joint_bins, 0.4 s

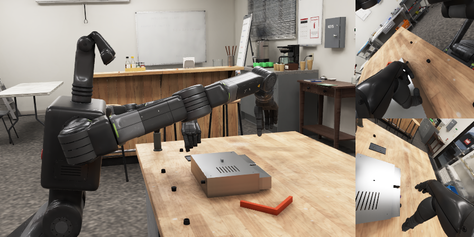R joints 114 -5 -102 25 128 -67 -33, 684 55 989, -1 -1 -100, 50 87 -1, 96, tips 15 -12 123, 21 106 124, 4 106 125, -13 107 122, -28 104 102. L joints 77 62 -57 103 114 -85 -58, 441 244 877, 0 0 -100, 14 99 0, 17, tips 17 -24 106, 17 -69 108, 6 -43 74, -10 -40 66, -21 -39 60. Torso joints 186. Base. Camera 150 -1252 1303, 17 97 -19, 98 -18 -4

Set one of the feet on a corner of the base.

126 123 129 118 129 125 123 255 128 128 128 128 128 128 128 128 128 128 128 128 128 128 128 128 127 128 126 128 128 127 46 128 128 128 128 128 128 128 128 128 128 128 128 128 128 128 128 71 131 128
